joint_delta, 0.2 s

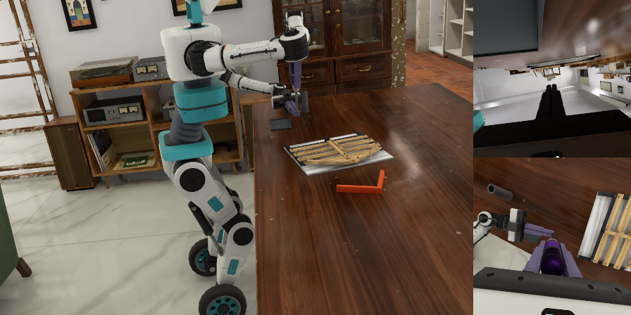R joints 94 31 -81 104 -81 88 72, 426 -52 226, 1 20 -98, 4 -98 -20, 35. L joints 36 37 -61 84 -40 51 -100, 430 -18 89, -3 -99 -14, 100 -4 0, 2. Torso joints 342. Base. Camera -128 -1794 663, 14 92 -37, 97 -20 -13

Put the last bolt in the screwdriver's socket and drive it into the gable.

R526419478450492555424465 L500499501500502500499498 B500500500
